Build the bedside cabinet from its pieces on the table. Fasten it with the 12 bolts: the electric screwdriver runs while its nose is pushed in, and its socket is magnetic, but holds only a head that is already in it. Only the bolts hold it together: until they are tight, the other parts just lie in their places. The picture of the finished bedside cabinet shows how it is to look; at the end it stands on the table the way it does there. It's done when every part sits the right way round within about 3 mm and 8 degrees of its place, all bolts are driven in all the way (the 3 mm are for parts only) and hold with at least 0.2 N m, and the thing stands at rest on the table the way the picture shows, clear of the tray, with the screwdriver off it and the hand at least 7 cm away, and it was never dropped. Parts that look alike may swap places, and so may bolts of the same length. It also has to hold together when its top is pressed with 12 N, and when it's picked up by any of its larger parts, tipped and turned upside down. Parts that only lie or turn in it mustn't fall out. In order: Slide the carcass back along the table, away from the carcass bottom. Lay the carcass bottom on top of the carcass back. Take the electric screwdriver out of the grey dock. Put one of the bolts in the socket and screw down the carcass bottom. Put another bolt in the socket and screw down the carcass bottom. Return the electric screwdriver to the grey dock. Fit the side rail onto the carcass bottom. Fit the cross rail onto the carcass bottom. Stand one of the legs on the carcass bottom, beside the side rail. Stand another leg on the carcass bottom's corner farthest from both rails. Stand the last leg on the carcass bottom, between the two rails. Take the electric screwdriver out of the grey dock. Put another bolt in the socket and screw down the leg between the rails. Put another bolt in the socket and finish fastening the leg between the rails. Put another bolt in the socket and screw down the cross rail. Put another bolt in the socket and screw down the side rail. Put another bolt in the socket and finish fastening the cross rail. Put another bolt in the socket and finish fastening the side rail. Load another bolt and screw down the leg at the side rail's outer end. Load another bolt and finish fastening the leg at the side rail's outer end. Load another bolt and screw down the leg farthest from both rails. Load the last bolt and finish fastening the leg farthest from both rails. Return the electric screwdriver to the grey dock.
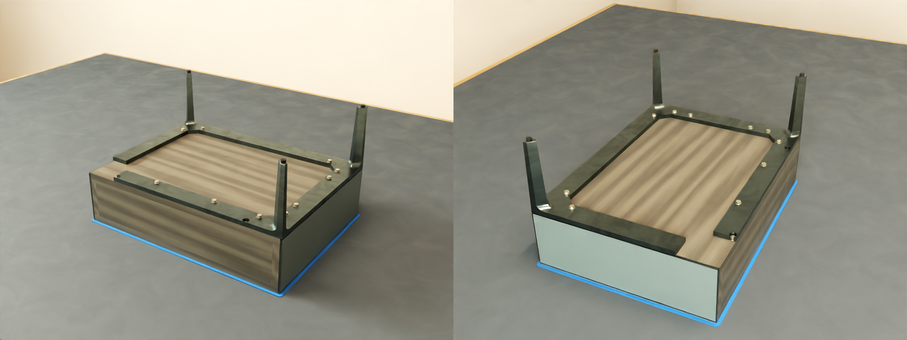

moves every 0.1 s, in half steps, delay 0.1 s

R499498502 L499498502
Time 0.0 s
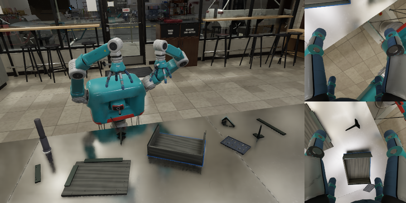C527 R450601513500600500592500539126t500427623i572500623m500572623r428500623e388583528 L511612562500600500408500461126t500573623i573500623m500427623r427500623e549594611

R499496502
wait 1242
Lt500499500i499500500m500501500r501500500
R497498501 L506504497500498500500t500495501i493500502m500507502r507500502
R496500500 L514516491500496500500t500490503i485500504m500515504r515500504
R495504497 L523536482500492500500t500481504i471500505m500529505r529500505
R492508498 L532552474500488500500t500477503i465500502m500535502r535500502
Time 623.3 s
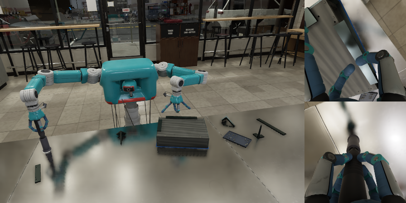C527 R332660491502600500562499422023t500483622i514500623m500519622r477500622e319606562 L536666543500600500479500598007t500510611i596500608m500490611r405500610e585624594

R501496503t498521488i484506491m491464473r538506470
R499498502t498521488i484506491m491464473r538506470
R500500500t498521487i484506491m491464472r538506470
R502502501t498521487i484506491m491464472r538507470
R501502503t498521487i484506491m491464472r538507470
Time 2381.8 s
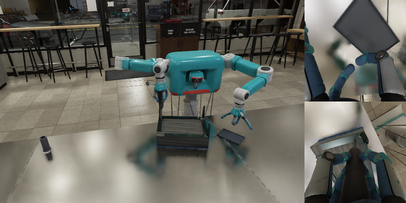C527 R509642538503600500592498539025t500481622i518500622m500519622r481500622e446589576 L630680521500600500429500429007t500510612i596500608m500489611r404500609e684612566

Ri466498475m501465474r535498474
Ri466498475m501465474r535498474e499512497
R501504503i466498475m501465474r535498475
R501508503i466498475m501465474r535498475
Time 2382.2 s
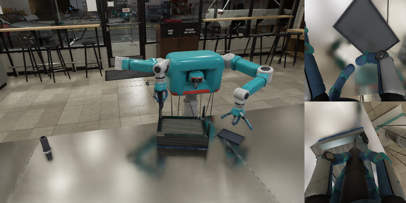C527 R509642538502600500592498539025t500481622i518500622m500519622r481500622e446590575 L630680521500600500429500429007t500510612i596500608m500489611r404500609e684613566

Ri466498475m501465474r535498475
R499506502i466498475r535498475
R499508502i466498475r535498475
Ri466498475r535498475
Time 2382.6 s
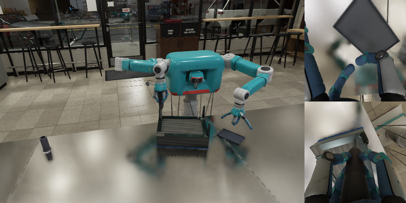C527 R509642538502600500592498539025t500481622i518500622m500519622r481500622e446591575 L630680521500600500429500429007t500510612i596500608m500489611r404500609e684613566

R501508503i466498475r535498475
Ri466498475r535498475
R499510502i466498475r535498475
Ri466498475r535498475
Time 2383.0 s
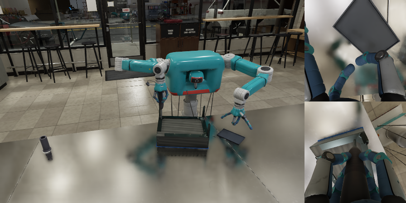C527 R509642538502600500592498539025t500481622i518500622m500519622r481500622e446591575 L630680521500600500429500429007t500510612i596500608m500489611r404500609e684613566

Ri466498475r535498475
Ri466498475r535498475
Ri466498475r535498475
Ri466498475r535498475
